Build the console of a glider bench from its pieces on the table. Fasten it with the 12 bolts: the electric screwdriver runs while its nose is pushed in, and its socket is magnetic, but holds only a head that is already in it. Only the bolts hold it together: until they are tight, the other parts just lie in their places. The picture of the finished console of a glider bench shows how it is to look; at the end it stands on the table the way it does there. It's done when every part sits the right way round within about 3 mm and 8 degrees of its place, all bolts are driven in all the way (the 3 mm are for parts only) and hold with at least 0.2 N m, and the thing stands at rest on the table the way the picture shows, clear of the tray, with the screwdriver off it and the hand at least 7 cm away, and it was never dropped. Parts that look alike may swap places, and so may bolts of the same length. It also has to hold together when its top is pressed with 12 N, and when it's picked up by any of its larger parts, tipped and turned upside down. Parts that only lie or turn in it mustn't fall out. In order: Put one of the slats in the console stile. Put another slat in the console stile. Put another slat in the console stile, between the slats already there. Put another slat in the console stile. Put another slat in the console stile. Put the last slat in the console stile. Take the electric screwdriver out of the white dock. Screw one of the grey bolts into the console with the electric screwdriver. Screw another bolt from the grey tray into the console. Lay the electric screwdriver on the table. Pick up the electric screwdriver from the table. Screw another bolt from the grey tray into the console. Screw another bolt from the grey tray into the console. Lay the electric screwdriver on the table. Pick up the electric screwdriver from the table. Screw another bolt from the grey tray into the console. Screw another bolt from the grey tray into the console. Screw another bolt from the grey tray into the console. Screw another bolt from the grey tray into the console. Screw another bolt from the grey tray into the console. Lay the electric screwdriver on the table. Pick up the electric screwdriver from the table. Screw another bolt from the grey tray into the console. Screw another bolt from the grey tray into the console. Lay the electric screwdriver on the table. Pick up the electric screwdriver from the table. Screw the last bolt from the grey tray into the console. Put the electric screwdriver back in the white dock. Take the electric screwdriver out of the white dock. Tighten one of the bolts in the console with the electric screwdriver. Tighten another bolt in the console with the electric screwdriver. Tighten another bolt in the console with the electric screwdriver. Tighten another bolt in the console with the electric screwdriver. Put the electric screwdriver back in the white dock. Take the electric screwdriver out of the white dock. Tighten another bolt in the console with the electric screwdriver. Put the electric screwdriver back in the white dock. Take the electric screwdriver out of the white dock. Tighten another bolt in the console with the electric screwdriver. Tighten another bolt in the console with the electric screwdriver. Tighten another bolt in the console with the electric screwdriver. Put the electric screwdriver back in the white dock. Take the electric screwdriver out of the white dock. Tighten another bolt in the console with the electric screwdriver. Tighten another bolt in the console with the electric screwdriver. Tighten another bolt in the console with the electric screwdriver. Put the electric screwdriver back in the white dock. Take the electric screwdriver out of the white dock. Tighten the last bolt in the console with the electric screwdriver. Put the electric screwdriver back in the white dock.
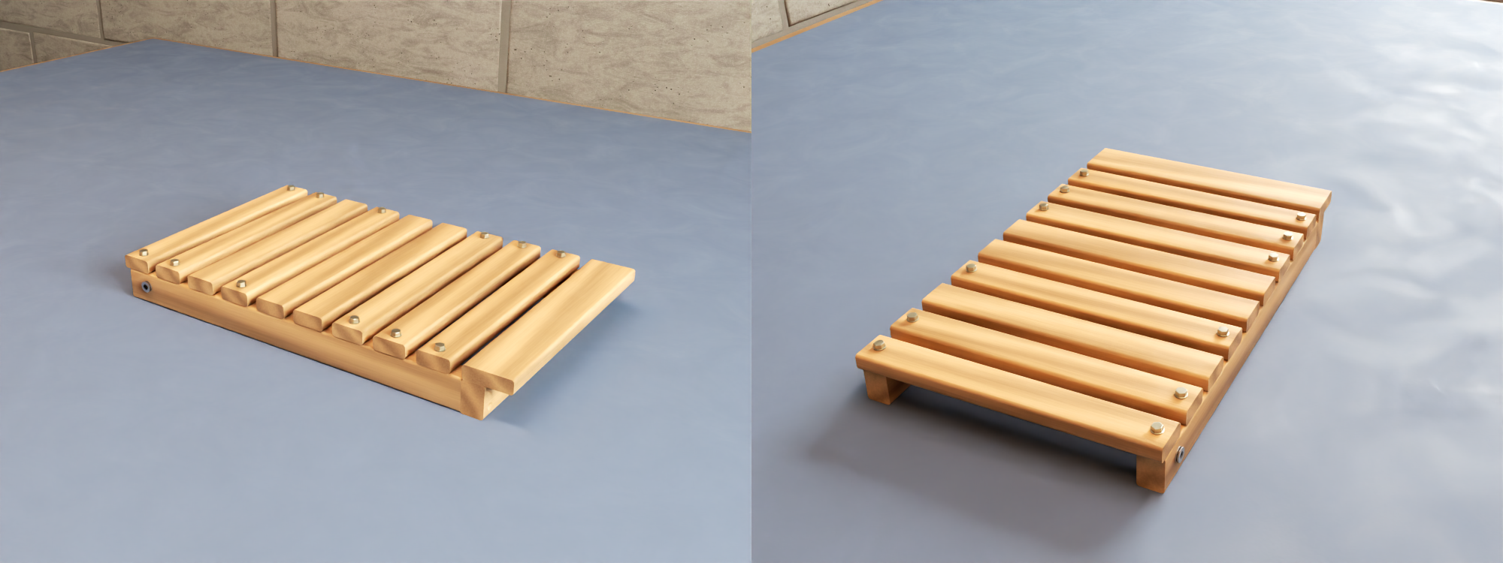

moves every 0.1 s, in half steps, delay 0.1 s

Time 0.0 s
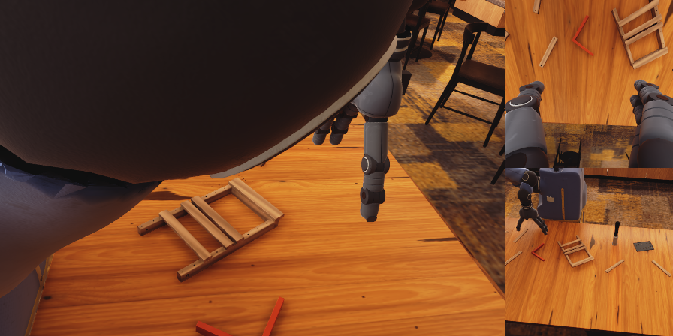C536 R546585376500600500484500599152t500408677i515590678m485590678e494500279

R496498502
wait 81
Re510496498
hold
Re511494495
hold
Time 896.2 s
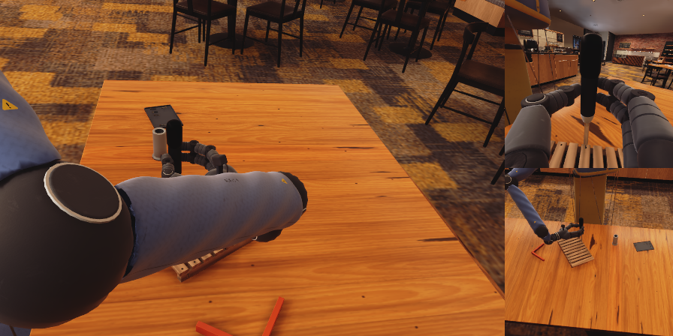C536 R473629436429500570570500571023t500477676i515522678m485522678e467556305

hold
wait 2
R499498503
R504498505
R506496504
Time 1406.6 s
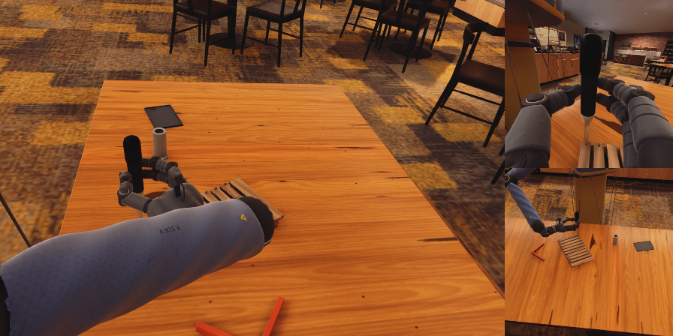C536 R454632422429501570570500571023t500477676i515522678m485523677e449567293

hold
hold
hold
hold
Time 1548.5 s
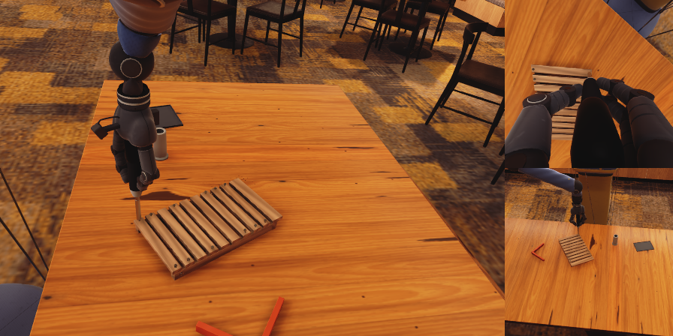C536 R453637425497600500436498577016t500480675i515522678m485515676e482505332

R496512502
R496514502
R498516501
R498518501i500483494
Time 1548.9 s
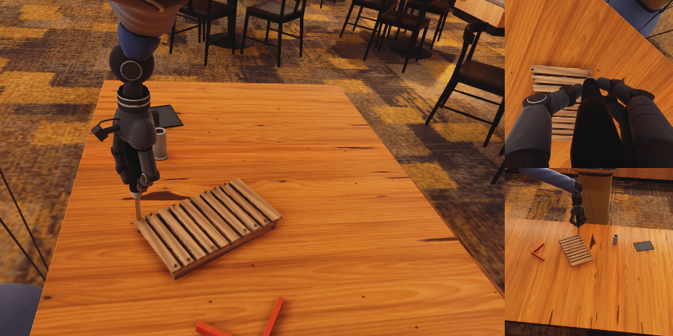C536 R453638425497600500436498577016t500480675i515522678m485515675e482506332

R498518501
R498518501
R496520500
R496520500
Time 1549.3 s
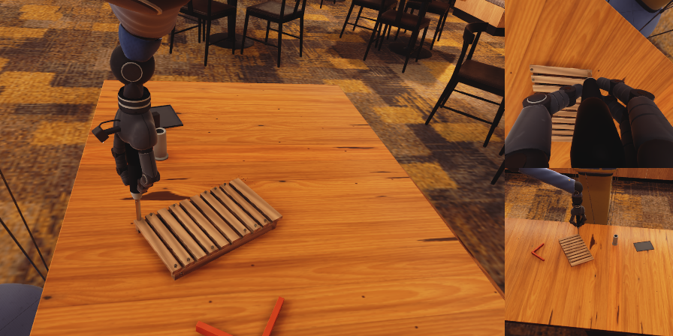C536 R454639425497600500436498577016t500480675i515522678m485515675e482506332

Rt500519492
hold
R497522499
hold
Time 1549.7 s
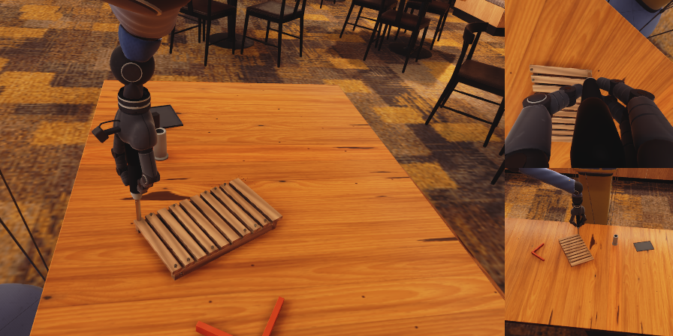C536 R453639425497600500436498577016t500480675i515522678m485515675e482506332

hold
R496520500
hold
R496522500
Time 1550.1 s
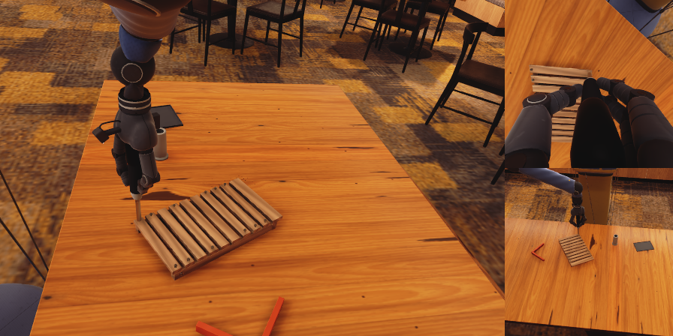C536 R454639425497600500436498577016t500480675i515522678m485515675e482507332

hold
hold
hold
hold
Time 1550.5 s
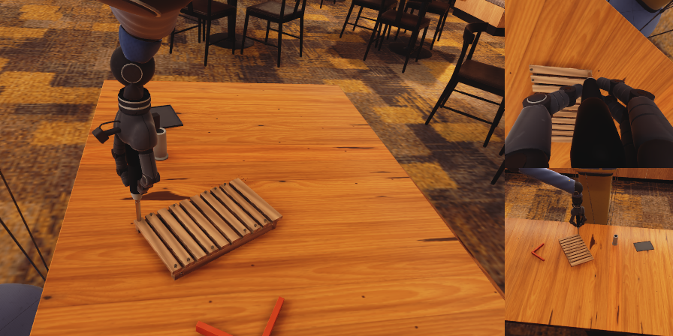C536 R454639425497600500436498577016t500480675i515522678m485515675e482507332

hold
hold
R496522502
hold
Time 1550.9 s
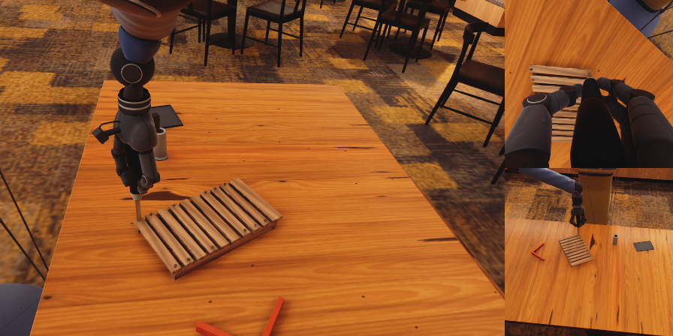C536 R454639425497600500436498576016t500481675i515522678m485515675e482507332

R496522500m500490497
hold
hold
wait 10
Re425740415
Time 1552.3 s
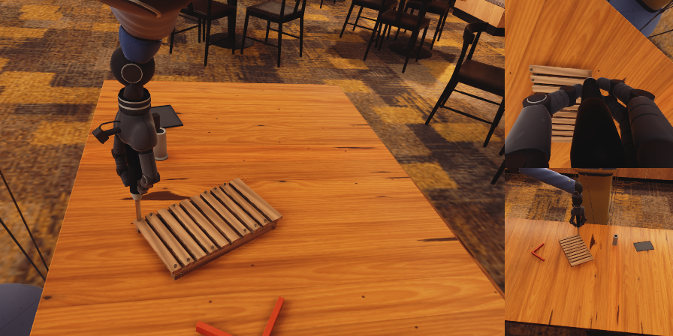C536 R454639425497600500436498577016t500480675i515522678m485515675e482507332

hold
hold
R501522491i500484494
hold
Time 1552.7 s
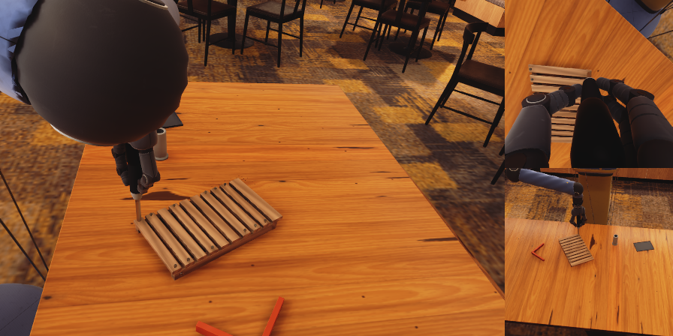C536 R454639425497600500436498576016t500480675i515522678m485514675e474534323

hold
hold
hold
hold
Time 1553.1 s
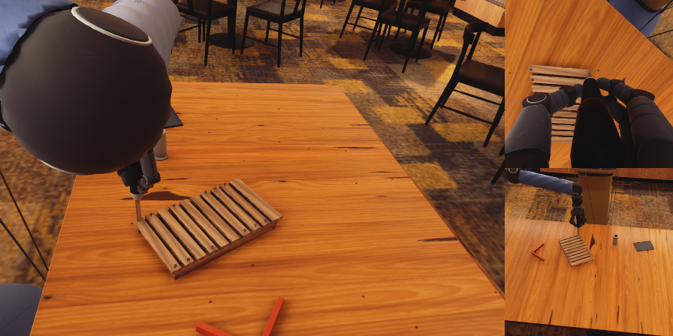C536 R454639425497600500436498577016t500480675i515522678m485515675e473535322

hold
hold
hold
hold
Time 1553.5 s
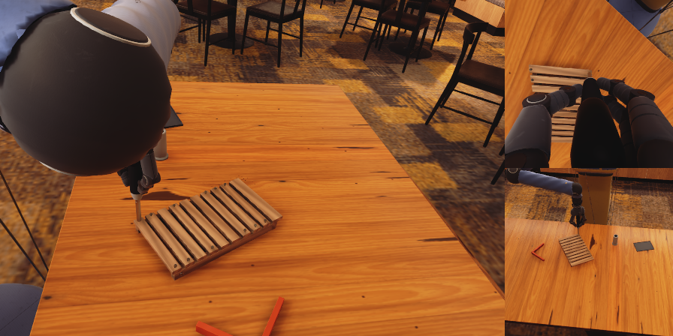C536 R454639425497600500436498577016t500480675i515522678m485515675e473535322

hold
hold
hold
hold
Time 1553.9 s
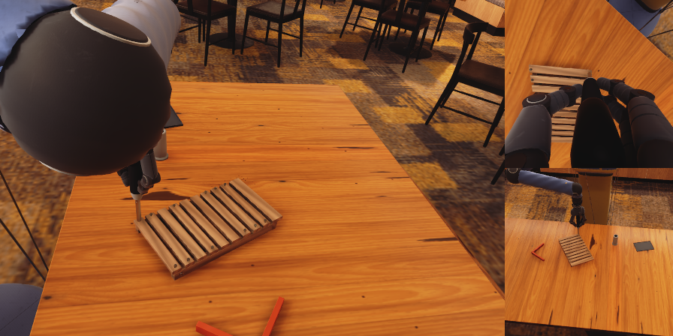C536 R454639425497600500436498577016t500480675i515522678m485515675e473535322

hold
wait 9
R496510500e502494499
R496494500e510466504
R495490509490500498500e524462542
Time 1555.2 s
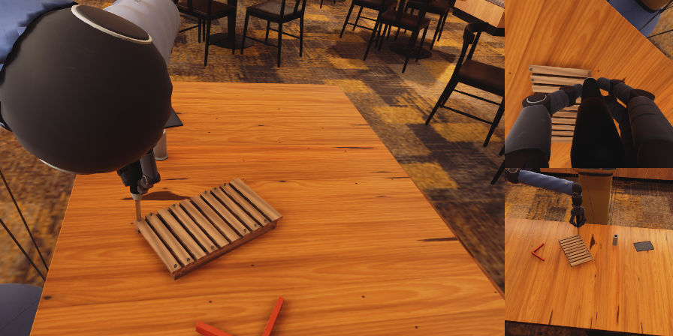C536 R454639425497600500436498577016t500480675i515522678m485515675e474534322

R492494523479500496500e539462596
R492500532472498497500e550446637
R491502534470498495500m500490496e548430653
R490502533470498495500e535430659
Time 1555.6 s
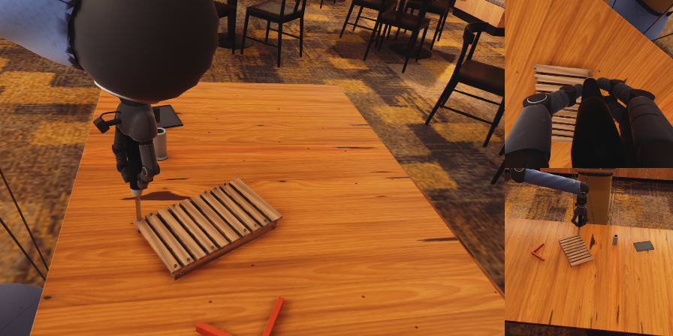C536 R453638428499599488435508576016t500480675i515522678m485515676e482524341

R492504532471496497500e522434658
R491506530472496497500e510444657
R490506528472496497500e499454655
R492504523475496498500e490466630
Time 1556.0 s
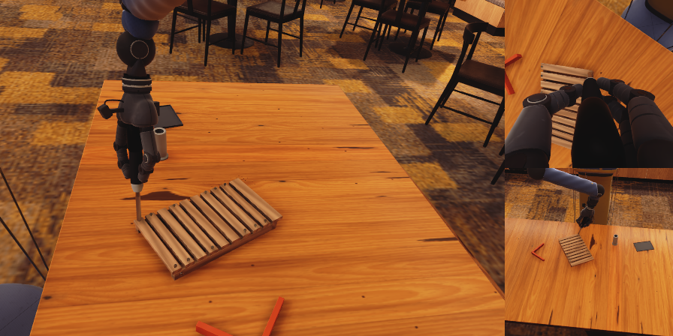C536 R452639435503595468434526571016t500480675i515522678m485515676e487509377

R494500518482496499500e487474597
R496488506e494462546
R498474494505502502500e503442497
R505472485517504504500
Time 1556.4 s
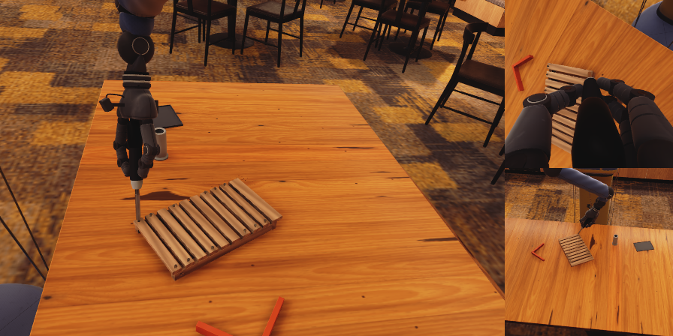C536 R451639438506590456433536565016t500481675i515522678m485515676e486498397

R516476480522504506500e515480387
R520488474526504511500
R527486471529506512500
R529486470529506512500
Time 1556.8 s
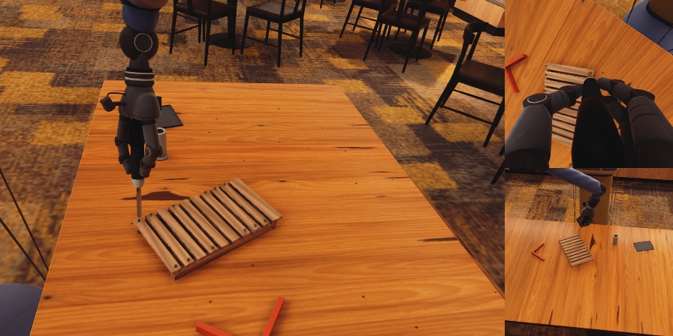C536 R453636434501595469433523571016t500481675i515522678m485515676e488495378

R524492470531504513500
R525492472531504513500e475506334
R526494469531504513500
R528496469531506513500e457518342
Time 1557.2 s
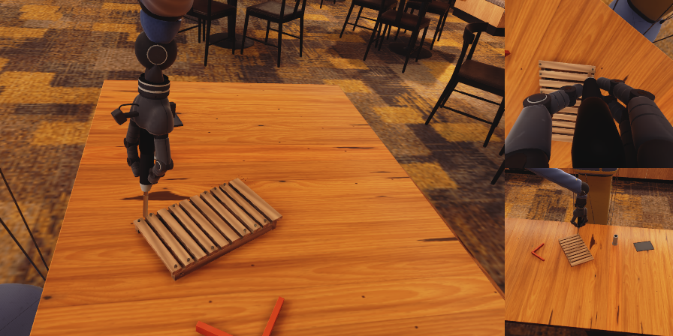C536 R460635427490599494435498576016t500481675i515522678m485515676e483496336

R529498466533506512500
R524502470529504512500e450526373
R518502477524504510500
R512504486516502506500
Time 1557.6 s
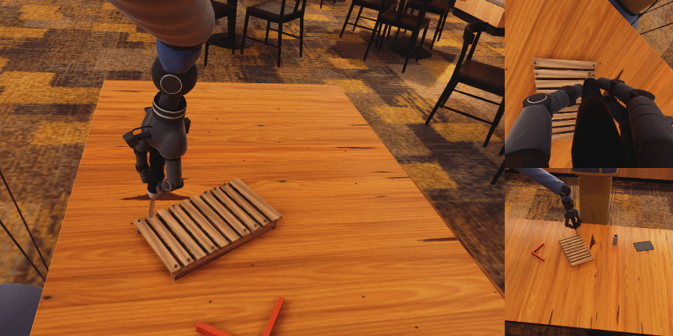C536 R465635421482597514439478576016t500481675i515522678m485515676e476499314

hold
hold
hold
hold
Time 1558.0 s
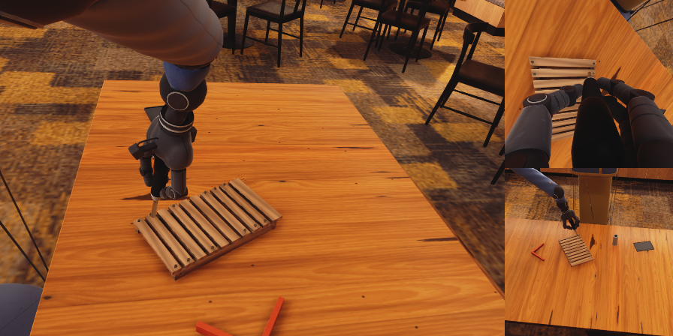C536 R467636419480596521440471574016t500481675i515522678m485515676e472501307

hold
hold
hold
hold
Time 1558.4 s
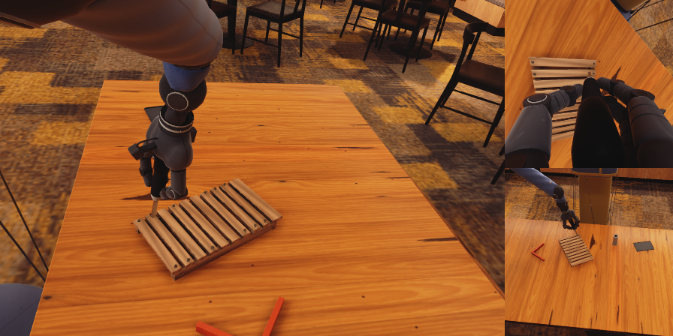C536 R467636419480596521440471574016t500481675i515522678m485515676e472501306

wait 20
Ri500481493
hold
hold
hold
hold
hold
hold
hold
R494498507500502500500
R491498510
R490498513502500499500
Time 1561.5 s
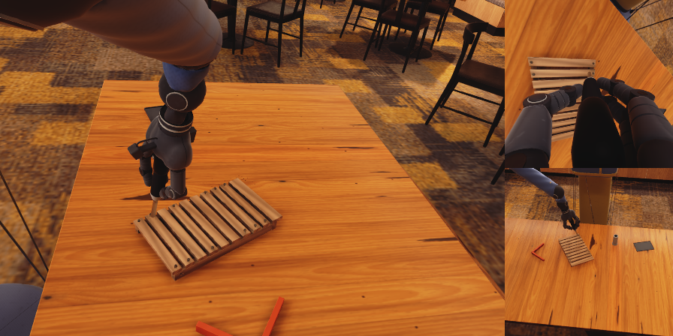C536 R466636420480596522441471575016t500481675i515522678m485515676e472502307

R492498512
hold
hold
hold
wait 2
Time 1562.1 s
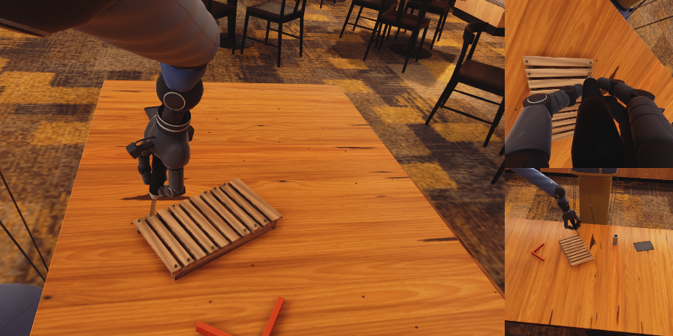C536 R466636421480595522440470575016t500481675i515522678m485515676e473503307

hold
R496498502
R496502502
R497502503
R499502503
R497500503
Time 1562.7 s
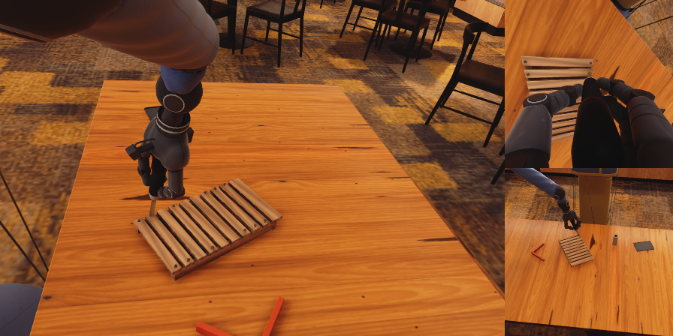C536 R466638421480595522440470575016t500481675i515522678m485515676e473504308

R495498504
R494496507
R492498508
R494498507
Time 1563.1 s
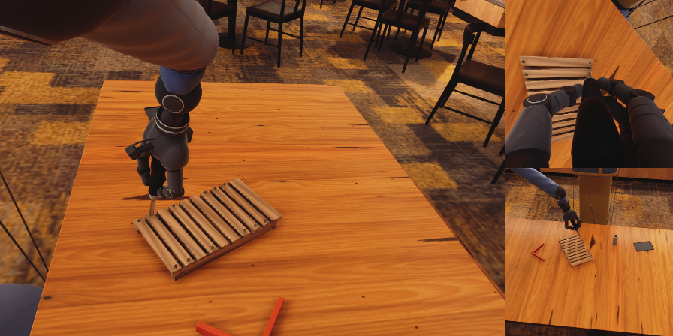C536 R465638422480595522440470575016t500481675i515522678m485515676e473504308

Rt500518492
R491496510493500494500
R479492522481500486500
R473490533474500479500
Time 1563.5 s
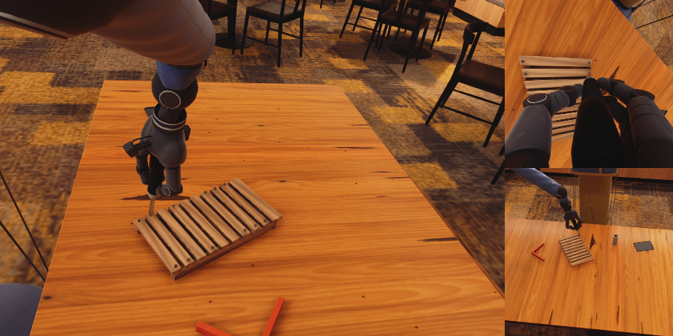C536 R463638424485597517439477576016t500480675i515522678m485515676e476502316

R470492537470500476500e547470636
R477494527477498482500
R489496511488498492500
hold
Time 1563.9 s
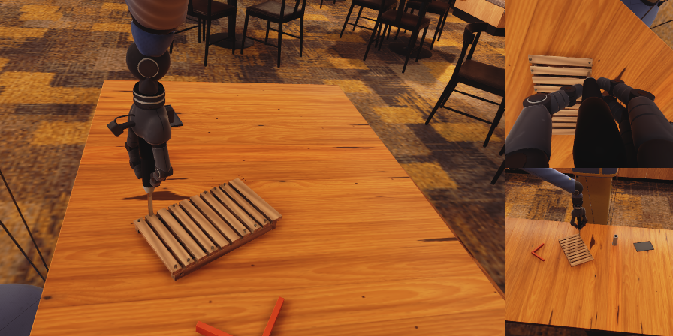C536 R459637429497600501437497578016t500481675i515522678m485515676e483498336

R498496496
hold
hold
hold
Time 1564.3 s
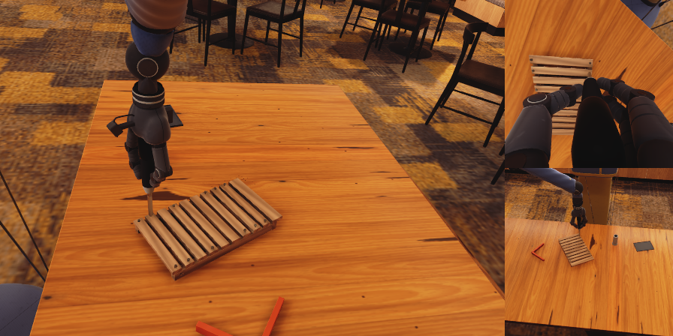C536 R460637429497600502437497578016t500481675i515522678m485515676e483498337

hold
hold
R498500501
R498506501
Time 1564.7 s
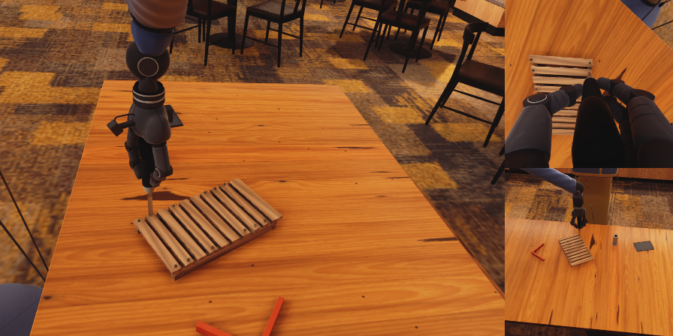C536 R460637429497600501437497578016t500481675i515522678m485515676e483498337

R496512502
R496514502
R498514501
R498516501
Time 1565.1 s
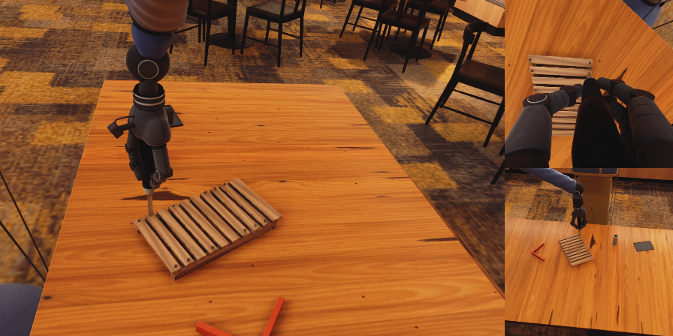C536 R460638429497600501437497578015t500481675i515522678m485515675e484499338

R496518500i500482494
R496520500t500518492
hold
R497520499
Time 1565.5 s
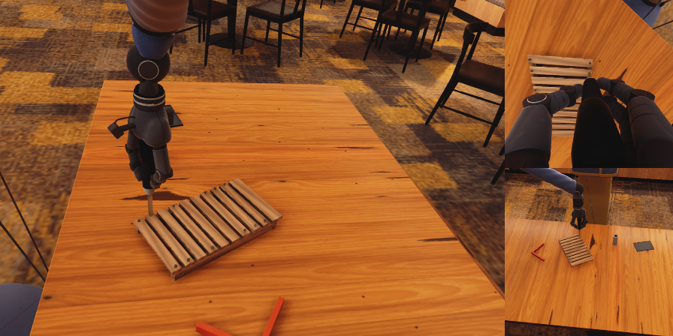C536 R460638429497600501437497578015t500481675i515522678m485515675e484499338

R496522500
hold
hold
hold
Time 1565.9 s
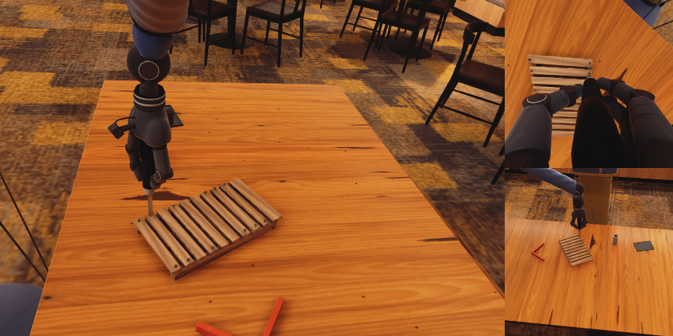C536 R460639429497600501437497578015t500481675i515522678m485515675e484499338

hold
hold
R496522500
hold
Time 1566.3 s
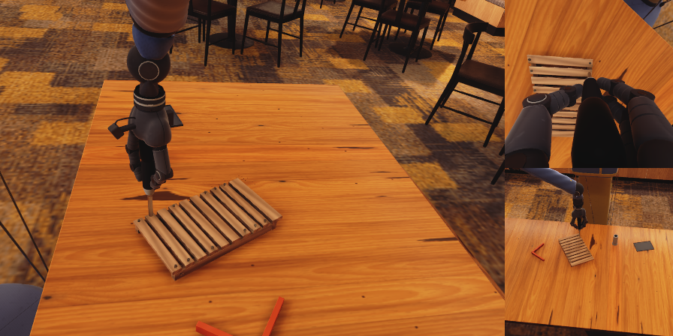C536 R460639429497600501437497578015t500481675i515522678m485515675e484500338

hold
hold
hold
hold
